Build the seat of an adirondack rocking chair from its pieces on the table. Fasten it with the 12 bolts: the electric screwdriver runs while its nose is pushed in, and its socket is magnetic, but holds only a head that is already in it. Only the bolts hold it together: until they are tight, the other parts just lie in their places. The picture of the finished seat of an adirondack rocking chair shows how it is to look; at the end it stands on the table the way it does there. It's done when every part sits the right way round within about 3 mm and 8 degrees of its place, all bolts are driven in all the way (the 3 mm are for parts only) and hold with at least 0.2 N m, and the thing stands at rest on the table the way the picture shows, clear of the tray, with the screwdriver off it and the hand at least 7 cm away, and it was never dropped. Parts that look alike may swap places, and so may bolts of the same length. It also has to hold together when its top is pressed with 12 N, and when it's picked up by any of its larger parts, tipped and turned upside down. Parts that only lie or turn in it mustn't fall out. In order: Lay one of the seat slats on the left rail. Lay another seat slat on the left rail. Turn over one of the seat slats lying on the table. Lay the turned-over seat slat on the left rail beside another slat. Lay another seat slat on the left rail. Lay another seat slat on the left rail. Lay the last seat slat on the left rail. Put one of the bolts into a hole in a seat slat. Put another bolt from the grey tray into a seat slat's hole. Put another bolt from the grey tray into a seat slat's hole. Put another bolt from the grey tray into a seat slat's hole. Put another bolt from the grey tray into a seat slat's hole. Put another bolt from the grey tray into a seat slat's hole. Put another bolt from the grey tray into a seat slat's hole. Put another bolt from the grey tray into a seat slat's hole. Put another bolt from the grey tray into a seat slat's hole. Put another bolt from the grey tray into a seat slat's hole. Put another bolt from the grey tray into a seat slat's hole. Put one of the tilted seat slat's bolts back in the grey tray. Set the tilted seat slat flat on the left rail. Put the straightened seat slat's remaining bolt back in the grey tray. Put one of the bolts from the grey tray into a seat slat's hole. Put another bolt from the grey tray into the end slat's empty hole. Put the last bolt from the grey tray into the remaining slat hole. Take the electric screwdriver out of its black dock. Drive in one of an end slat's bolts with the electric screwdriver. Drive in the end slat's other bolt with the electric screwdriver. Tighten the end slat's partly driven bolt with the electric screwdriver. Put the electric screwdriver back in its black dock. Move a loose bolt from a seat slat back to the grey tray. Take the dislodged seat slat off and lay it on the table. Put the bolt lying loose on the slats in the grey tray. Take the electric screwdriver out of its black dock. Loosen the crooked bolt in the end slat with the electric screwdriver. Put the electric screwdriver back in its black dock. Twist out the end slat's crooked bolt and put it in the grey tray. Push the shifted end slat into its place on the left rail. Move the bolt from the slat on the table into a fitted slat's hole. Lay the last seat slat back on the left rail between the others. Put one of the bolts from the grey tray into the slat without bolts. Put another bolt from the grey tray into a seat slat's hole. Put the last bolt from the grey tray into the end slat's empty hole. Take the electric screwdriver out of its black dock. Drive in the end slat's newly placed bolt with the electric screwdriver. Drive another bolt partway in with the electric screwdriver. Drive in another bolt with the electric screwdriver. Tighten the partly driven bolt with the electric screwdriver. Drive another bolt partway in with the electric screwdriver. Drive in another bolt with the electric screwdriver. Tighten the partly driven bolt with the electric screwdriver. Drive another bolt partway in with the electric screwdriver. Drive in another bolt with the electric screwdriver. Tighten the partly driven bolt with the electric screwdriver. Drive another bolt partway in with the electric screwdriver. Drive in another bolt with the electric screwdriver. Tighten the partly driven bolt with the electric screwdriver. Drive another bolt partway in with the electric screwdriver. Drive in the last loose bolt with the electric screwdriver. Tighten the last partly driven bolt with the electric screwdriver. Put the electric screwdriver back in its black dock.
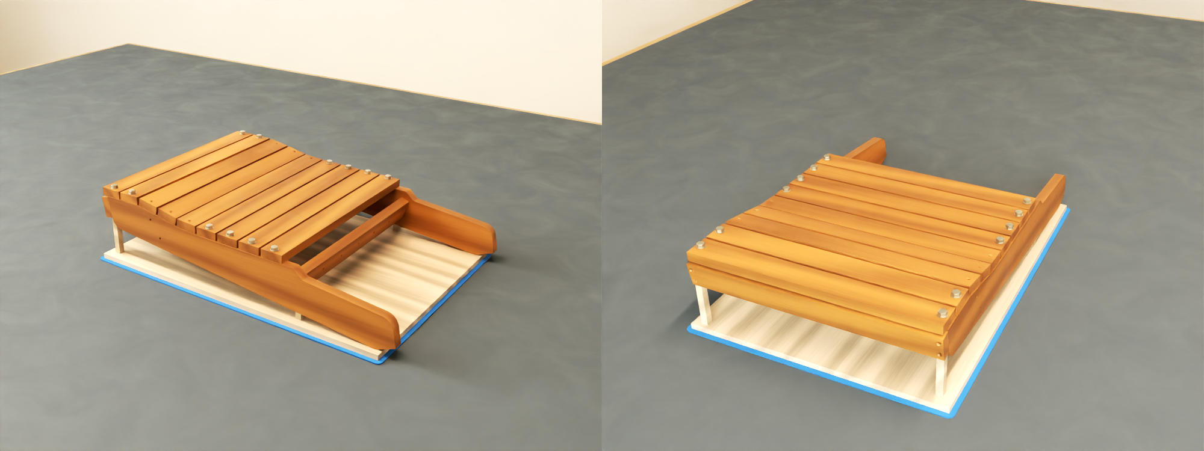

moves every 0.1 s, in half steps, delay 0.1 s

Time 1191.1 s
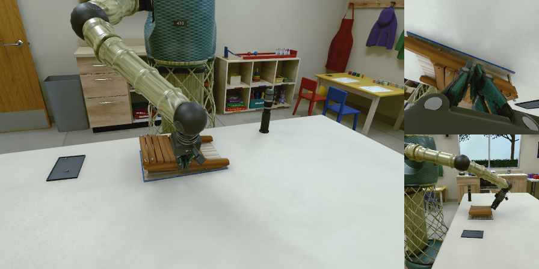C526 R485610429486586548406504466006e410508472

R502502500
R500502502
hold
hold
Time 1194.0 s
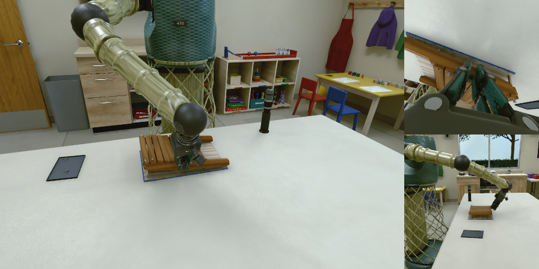C526 R485611429486586548406504465013e410508472

hold
hold
hold
hold
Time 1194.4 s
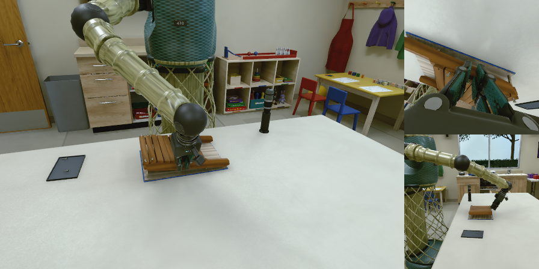C526 R485611429486586548406504465013e410508472

hold
hold
hold
hold
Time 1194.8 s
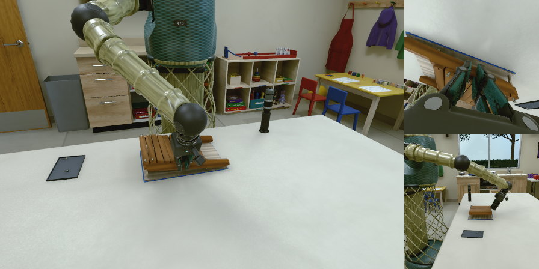C526 R485611429486586548406504465013e410508472

hold
hold
hold
hold
hold
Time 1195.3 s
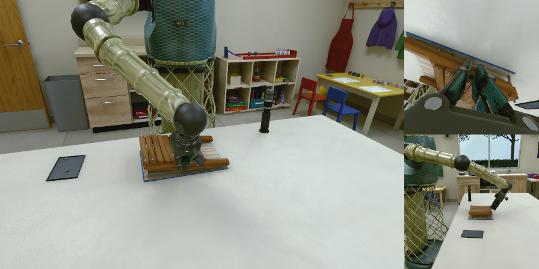C526 R485611429486586548406504465013e410508472

hold
hold
hold
hold
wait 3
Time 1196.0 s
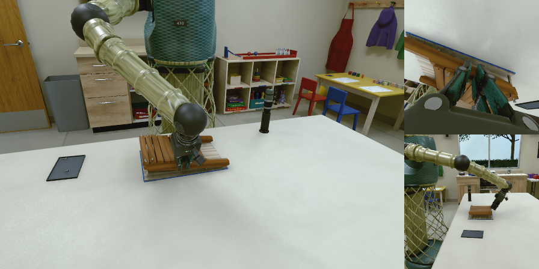C526 R485611429486586548406504465013e410508472

hold
hold
hold
hold
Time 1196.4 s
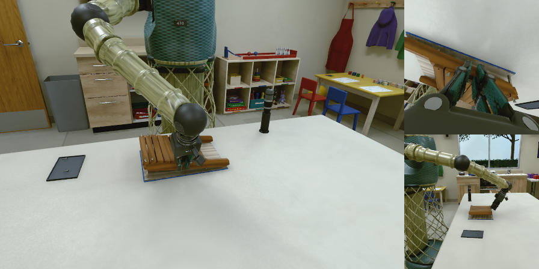C526 R485611429486586548406504465013e410508472

hold
hold
hold
hold
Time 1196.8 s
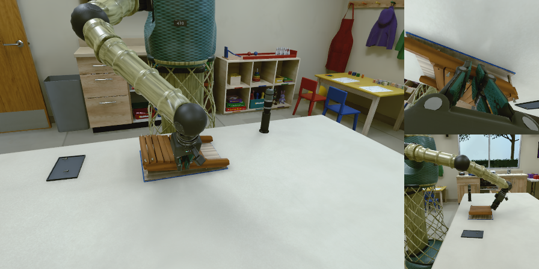C526 R485611429486586548406504465013e410508472

hold
hold
hold
hold
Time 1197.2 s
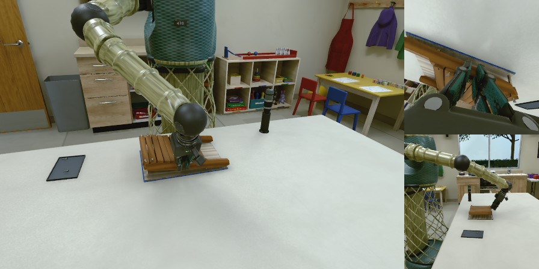C526 R485611429486586548406504465013e410508472

hold
hold
R502494500
R502478500
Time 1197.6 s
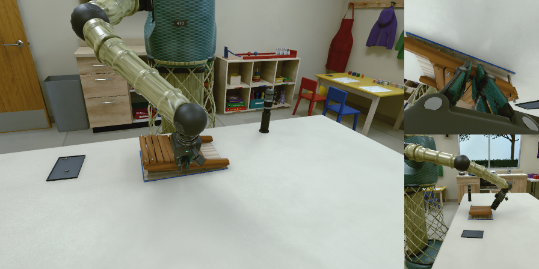C526 R485611429486586548406504465013e410508472

R496458500
R484440503498504502500
R464432504494510506500
R434448504489520517500
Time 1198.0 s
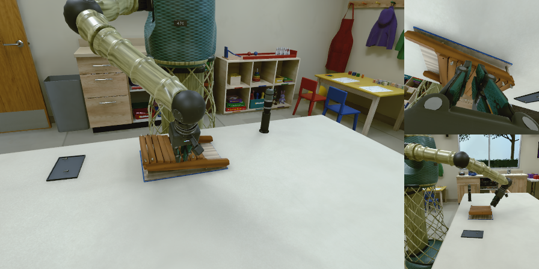C526 R483601430486587547405502467013e406503471

R410470504484532525503
R400490504480540527500
R396498504478542529500
R394502505478542529500
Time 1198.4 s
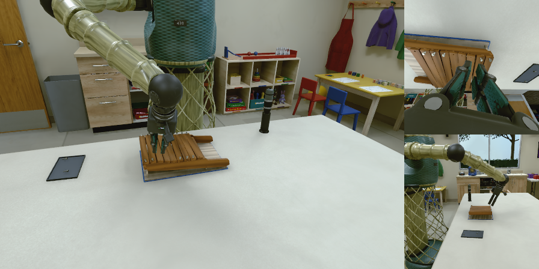C526 R463595431481590539402482492013e390492472

R398500504476542528503
R398500504474544526503
R398500506473542524495
R396500506473542524500
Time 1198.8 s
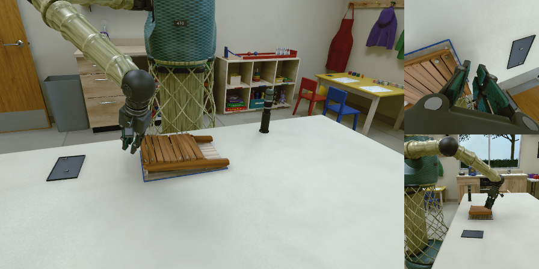C526 R441596432474592529411465528017e374483476

R396500504471544522500
R398500504471544520500e432478530
R398500504469544518500
R398500504469544518500
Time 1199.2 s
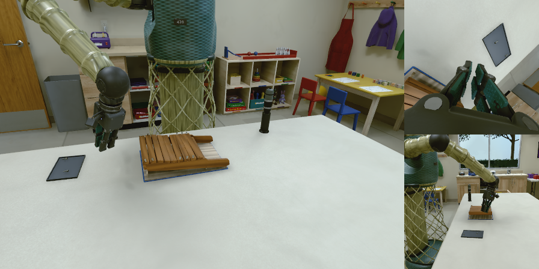C526 R418596433467593519432463563012e359477482

R398502506469542516500
R398500506467542514500
R402506506467544514500e436494542
R406522506465544512500
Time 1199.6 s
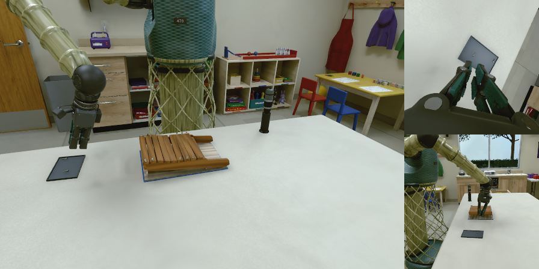C526 R396596434462592508460475588012e345472490

R416542505467540510500
R436564502472532508500
R462574502480524505500
R484564501488512503500
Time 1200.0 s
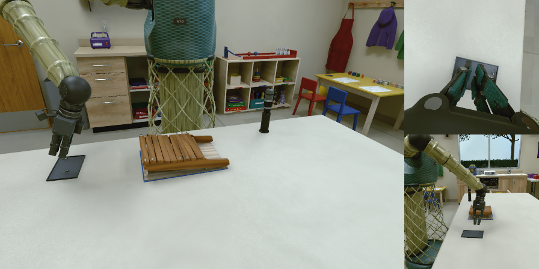C526 R380607435457590499487495599012e336476496

R498544502
R502522502
R500506502500500500500
hold
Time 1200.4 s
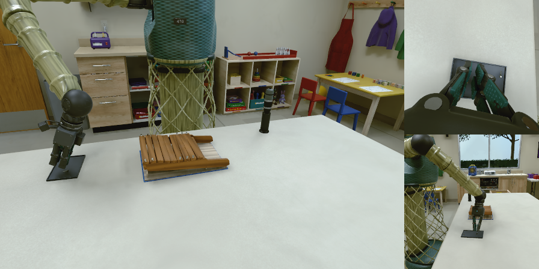C526 R378615435456590498491498600011e338481495

R502498500
hold
hold
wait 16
R504502500499500510500
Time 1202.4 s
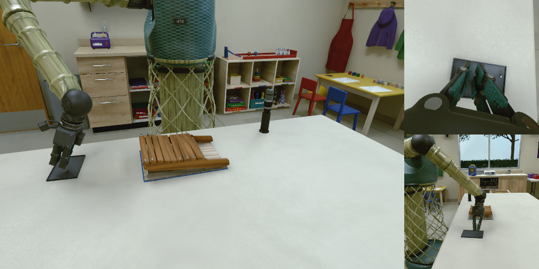C526 R379615435456590498491498600012e338481495

R506504500497500522500
R510506499498498530500
R510506499498498532500
R510506501496500534500
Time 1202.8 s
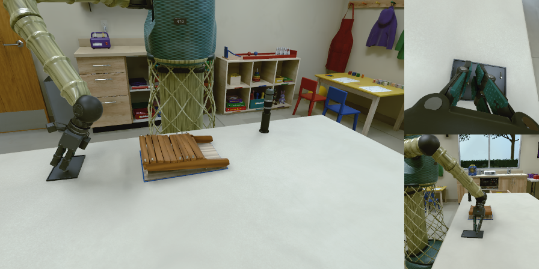C526 R380616435442582496490498600012e346482490

R508508502496500534500
R510508501498498532500
R510508499498498528500
R508506502497500518500
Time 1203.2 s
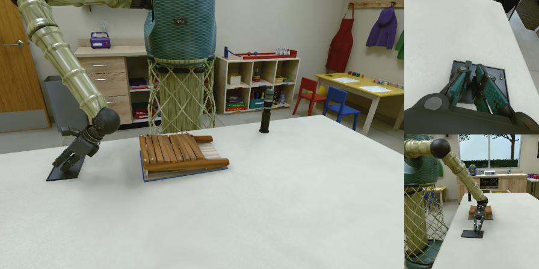C526 R381618435427568495491497600012e360486482

R502506502
R500504500
R500506502
hold
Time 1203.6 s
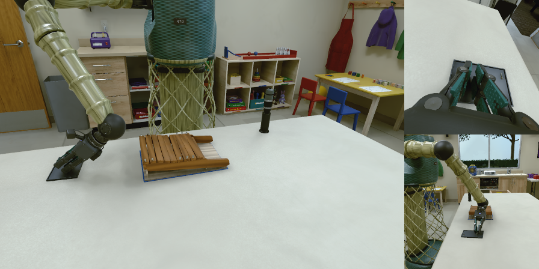C526 R382620435421562494491498600011e366489479

hold
R502502502502500500489
hold
hold
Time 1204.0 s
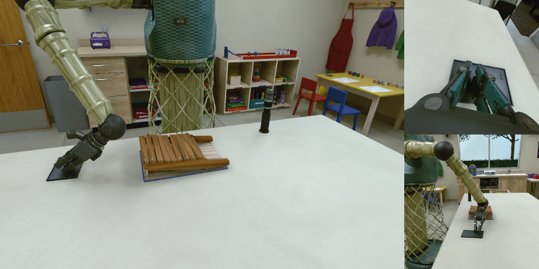C526 R382619435421561494491498600007e366489479

R500502502
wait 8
R500498502
R500480502
R500456500e480472507
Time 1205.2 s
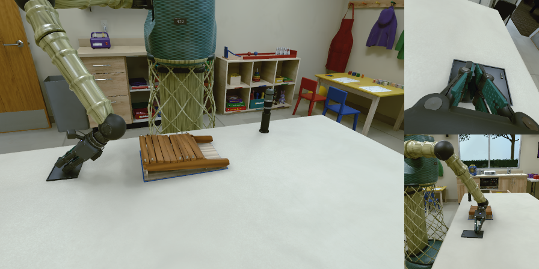C526 R382619435421561494491497600006e366489479

R508430500506498498500
R520416501516494495500
R542418499531486490500
R566428496543480487500
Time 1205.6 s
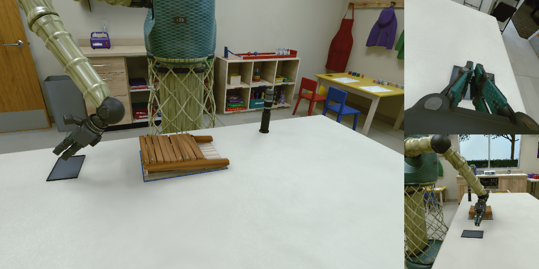C526 R385604435424564496486490599006e362479481

R590454494549478485500e529478488
R606476495549476481500
R612492497547474479500
R610496495545472477500
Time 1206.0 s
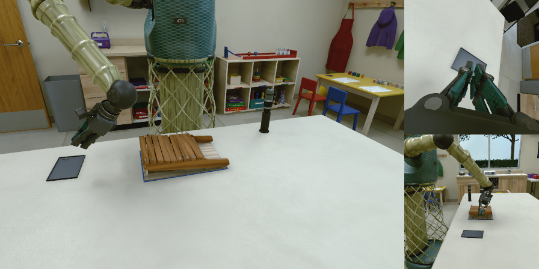C526 R404595434432573507467460586006e367473479

R610500497545472475500
R610500497543470475500e547528483
R610502495540470473500
R608504495540470471500
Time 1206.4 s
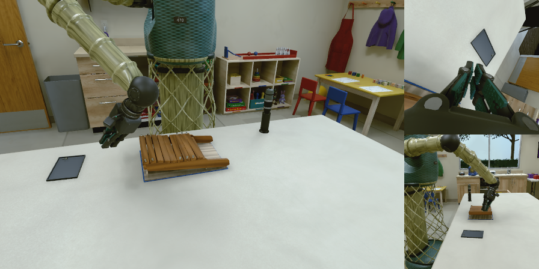C526 R428595433443580519442444560006e378477475

R610502497538468470500
R610498497534466468500
R610498497532466466500
R606500495532468466500
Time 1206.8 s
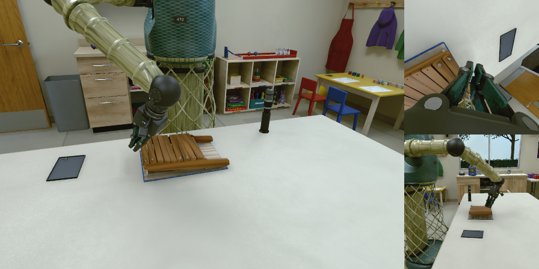C526 R449595432454584528422446531006e389483472

R606500493530468464500
R610500495528466462500
R610500497526466462500
R610502497524466462500e560550498
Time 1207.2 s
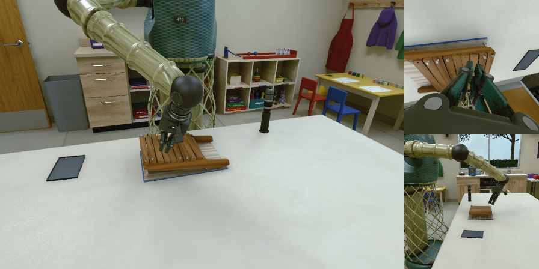C526 R475595431470587540405469495006e402491470

R608506495522468461500
R602514496518470463500
R582532495512480473500
R558554500505488486500
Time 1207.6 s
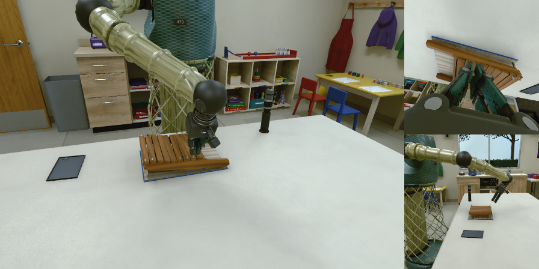C526 R497597430483586548405498470006e416501470

R530556500502496494500
R510544499
R498524498
R498506500498500500500
